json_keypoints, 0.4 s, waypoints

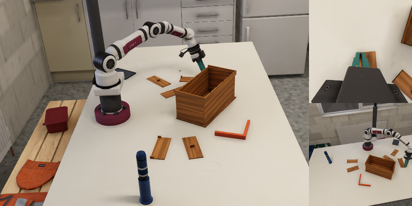R 468 374 25, 37 -13 -92, -34 -94 0, 6. Camera 363 -1603 975, -8 87 -49, 100 5 -8
{"arm": {"points": [423.9, 389.6, 135.2, 472.6, 386.1, 24.8, 463.8, 361.6, 24.8]}}

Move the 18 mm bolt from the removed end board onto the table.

{"arm": {"points": [423.9, 389.6, 143.8, 471.6, 383.3, 33.4, 464.8, 364.5, 33.4]}}
